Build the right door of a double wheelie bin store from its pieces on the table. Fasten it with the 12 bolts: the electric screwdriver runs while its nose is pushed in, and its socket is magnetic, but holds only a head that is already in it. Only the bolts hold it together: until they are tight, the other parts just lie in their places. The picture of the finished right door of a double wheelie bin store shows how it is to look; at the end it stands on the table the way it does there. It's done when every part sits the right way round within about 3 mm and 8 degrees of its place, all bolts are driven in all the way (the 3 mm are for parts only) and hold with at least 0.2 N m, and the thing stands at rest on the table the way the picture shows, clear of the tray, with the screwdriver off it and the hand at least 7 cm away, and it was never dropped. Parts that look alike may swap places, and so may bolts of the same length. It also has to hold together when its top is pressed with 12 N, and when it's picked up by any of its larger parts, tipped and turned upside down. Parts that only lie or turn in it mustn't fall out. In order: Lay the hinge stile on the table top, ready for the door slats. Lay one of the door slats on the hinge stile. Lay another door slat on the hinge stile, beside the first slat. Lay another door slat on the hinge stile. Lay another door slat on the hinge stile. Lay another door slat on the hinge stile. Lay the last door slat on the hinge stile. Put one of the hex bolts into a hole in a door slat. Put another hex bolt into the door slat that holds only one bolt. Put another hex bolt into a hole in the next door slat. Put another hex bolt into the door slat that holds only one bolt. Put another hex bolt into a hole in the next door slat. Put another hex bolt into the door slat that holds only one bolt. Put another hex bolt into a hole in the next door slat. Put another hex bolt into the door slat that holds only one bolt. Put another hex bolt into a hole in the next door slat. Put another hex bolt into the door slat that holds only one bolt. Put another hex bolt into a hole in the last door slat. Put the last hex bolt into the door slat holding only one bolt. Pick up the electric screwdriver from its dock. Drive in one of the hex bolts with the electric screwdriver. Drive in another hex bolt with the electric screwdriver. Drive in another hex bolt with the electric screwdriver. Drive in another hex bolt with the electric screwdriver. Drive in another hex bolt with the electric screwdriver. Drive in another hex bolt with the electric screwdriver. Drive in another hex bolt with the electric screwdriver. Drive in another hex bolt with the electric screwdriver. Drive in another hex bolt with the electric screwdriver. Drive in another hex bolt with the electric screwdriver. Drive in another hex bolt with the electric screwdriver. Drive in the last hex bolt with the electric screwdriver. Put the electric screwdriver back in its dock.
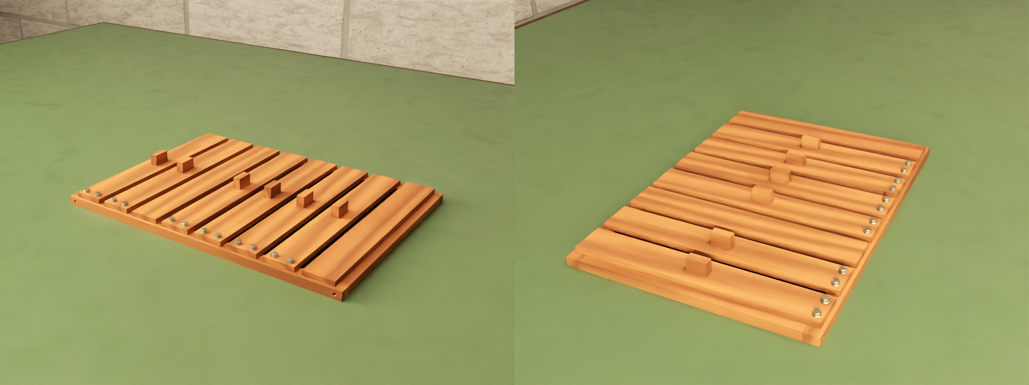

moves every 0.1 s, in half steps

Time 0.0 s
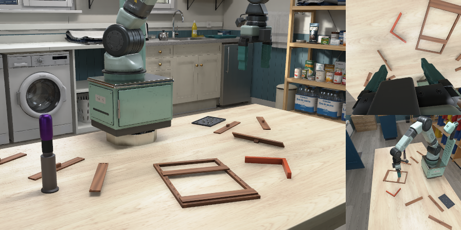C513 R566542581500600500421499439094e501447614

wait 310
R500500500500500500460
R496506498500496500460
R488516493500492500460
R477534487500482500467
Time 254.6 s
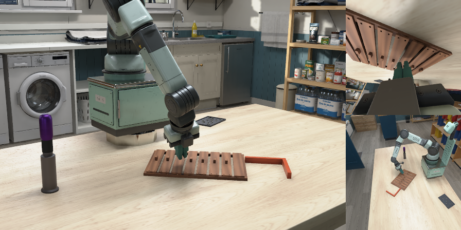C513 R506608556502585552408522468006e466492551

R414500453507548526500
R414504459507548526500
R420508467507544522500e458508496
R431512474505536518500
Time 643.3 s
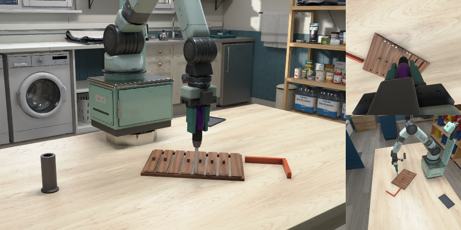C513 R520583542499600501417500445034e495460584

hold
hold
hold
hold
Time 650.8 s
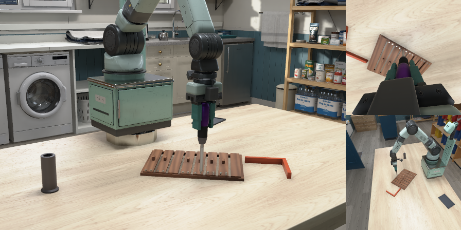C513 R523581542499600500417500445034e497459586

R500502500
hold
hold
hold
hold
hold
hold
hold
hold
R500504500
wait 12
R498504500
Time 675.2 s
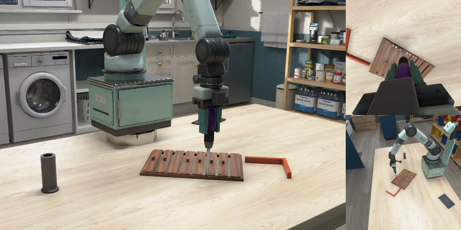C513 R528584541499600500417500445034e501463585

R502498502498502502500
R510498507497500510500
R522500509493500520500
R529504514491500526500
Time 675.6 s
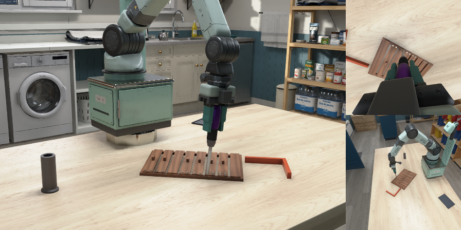C513 R531583542489599496417488445034e507463589

R535504516490500530500
R537506516488500531500
R537506514488500529500
R531506512491498526500e560544541
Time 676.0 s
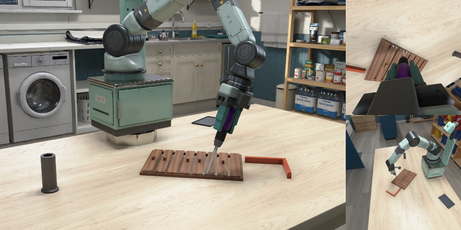C513 R539584546466593488423465447034e522472599

R524504509491498520500
R516498507493500512500
R508492502
R498488498500500496500
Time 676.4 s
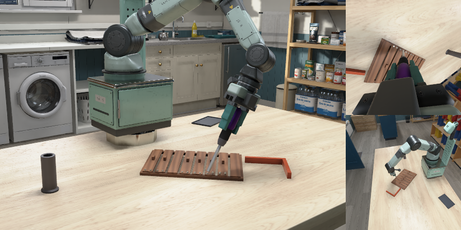C513 R542584547460590484425458449034e529477604

R492484496503500490500
R486482493507500482500
R479482489511500475500
R475484485514500471500
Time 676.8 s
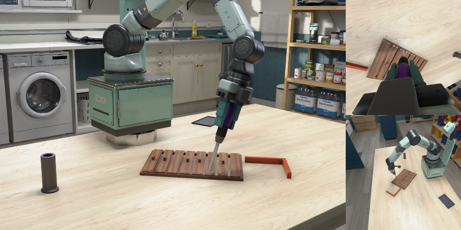C513 R538581545475596490420473446034e521470600

R477488485512500471500
R481494487509500474500
R481496487509500476500
R485498489507500480500
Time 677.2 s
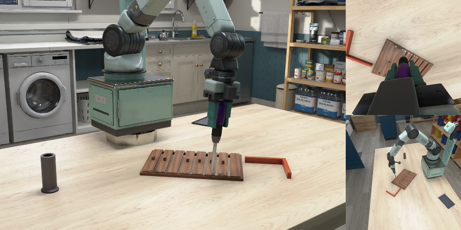C513 R534580542493600498417493445034e508463591

R486502491507500484500
R490500493505500490500
hold
R500498500
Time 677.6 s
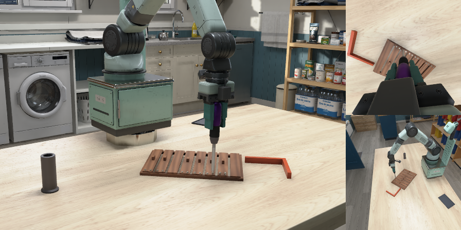C513 R532580541499600500417500445034e502462587

hold
hold
hold
hold
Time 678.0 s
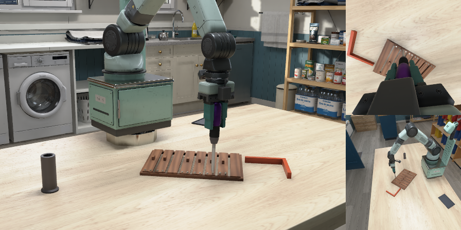C513 R532580541499600500417500445034e503462587

hold
hold
hold
hold
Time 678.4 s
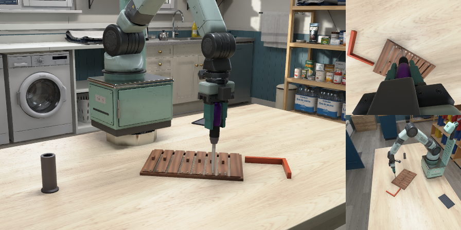C513 R532580541499600500417500445034e503462587

hold
hold
hold
hold
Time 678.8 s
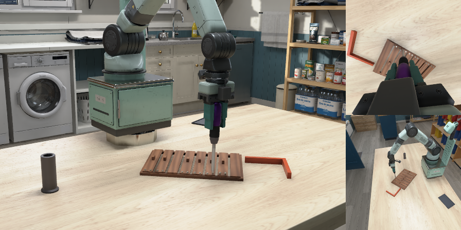C513 R532580541499600500417500445034e503462587

hold
hold
hold
hold
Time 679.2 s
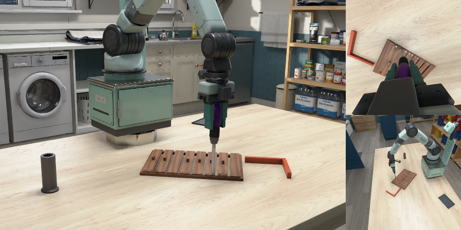C513 R532580541499600500417500445034e503462587

hold
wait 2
R500500502
hold
R500500502
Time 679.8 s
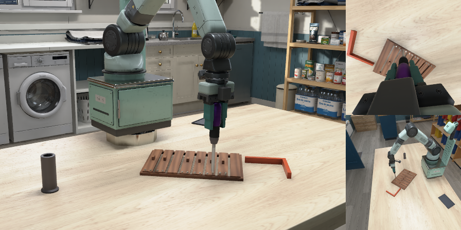C513 R532580541499600500417500445034e503462587

R500500500
R500502500
R500502500
R500502500
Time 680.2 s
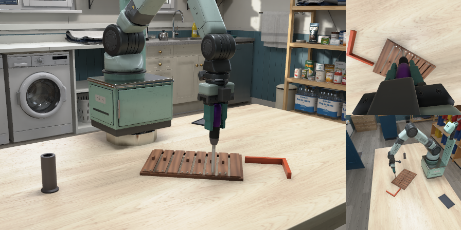C513 R532581541499600500417500445034e503462587

hold
hold
hold
hold
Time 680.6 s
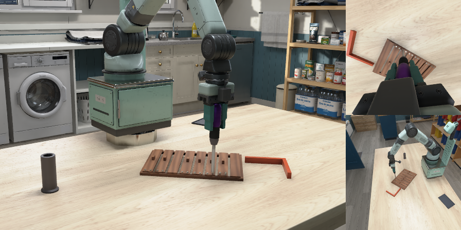C513 R532581541499600500417500445034e503462587

hold
hold
hold
hold
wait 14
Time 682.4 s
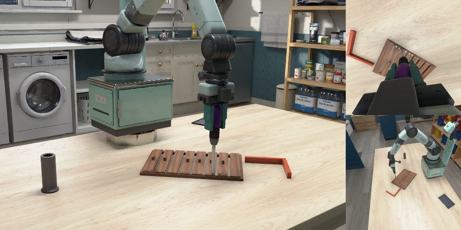C513 R532581541499600500417500445034e503462587

R500504500
R500508500
R500512500
R500512500
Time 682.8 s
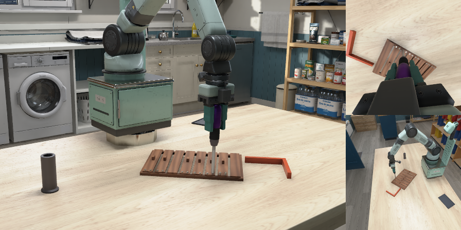C513 R532582541499600500417500445034e503463587

hold
R500506500
R500508500
hold
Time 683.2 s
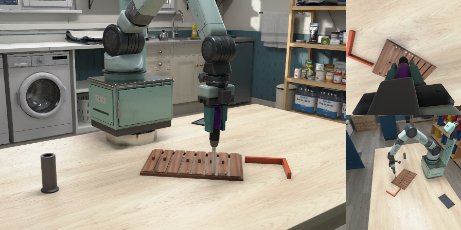C513 R532582541499600500417500445034e503463586

hold
hold
R500508500
hold
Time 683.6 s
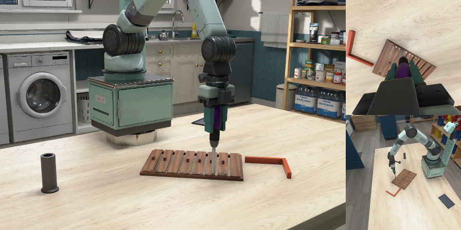C513 R532583541499600501417500445034e503463586

hold
hold
hold
R500508500
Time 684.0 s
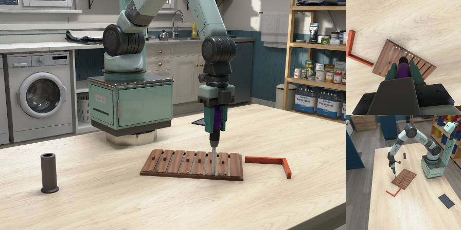C513 R532583541499600501417500445034e503463586

hold
R500508500
hold
R500508500
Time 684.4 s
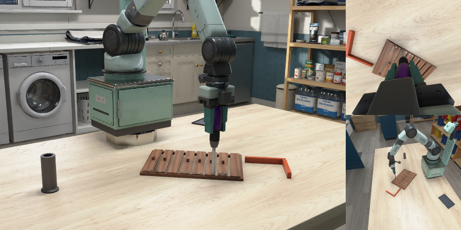C513 R532583541499600501417500445034e504464586

hold
R500508500
hold
R500510500
